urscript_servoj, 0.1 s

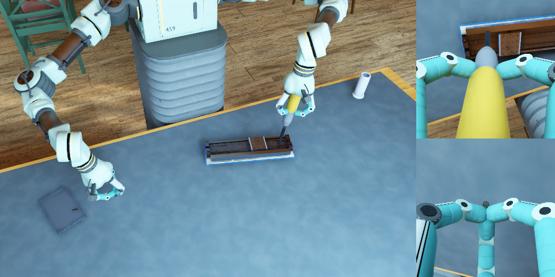R joints 54 58 -58 83 -119 91 -54, 521 -369 53, 10 33 -94, -69 -66 -31, 0, tips 0 -6 133, 7 5 133, -6 5 132. L joints 105 41 -106 95 -105 92 -56, 531 212 210, 3 -11 -99, 18 -98 11, 25, tips 0 21 132, 19 -8 132, -16 -12 131. Torso joints 346. Base. Camera 1218 -331 986, -63 24 -73, 36 93 0
servoj([0.9373, 1.0134, -1.0087, 1.4484, -2.0697, 1.5833, -0.9492]) # right
rq_move(255) # right
set_thumb([0.000, -0.006, 0.133]) # right
set_index([0.007, 0.005, 0.133]) # right
set_middle([-0.006, 0.005, 0.132]) # right
servoj([1.8243, 0.7242, -1.8480, 1.6639, -1.8258, 1.6047, -0.9720]) # left
rq_move(211) # left
set_thumb([0.000, 0.021, 0.132]) # left
set_index([0.019, -0.008, 0.132]) # left
set_middle([-0.016, -0.012, 0.131]) # left
set_torso([0.346])
set_base([0.000, 0.000, 0.0000])

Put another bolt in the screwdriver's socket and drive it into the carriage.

servoj([0.8678, 0.9907, -0.9477, 1.5048, -1.9683, 1.4879, -1.2821]) # right
set_thumb([0.000, -0.001, 0.130]) # right
set_index([0.001, 0.000, 0.129]) # right
set_middle([-0.003, 0.002, 0.129]) # right
servoj([1.7168, 0.6813, -1.7262, 1.6000, -1.6991, 1.4921, -1.0711]) # left
rq_move(238) # left
set_thumb([0.001, 0.007, 0.122]) # left
set_index([-0.001, 0.006, 0.114]) # left
set_middle([-0.002, -0.005, 0.121]) # left
set_base([0.000, 0.000, -0.0001])
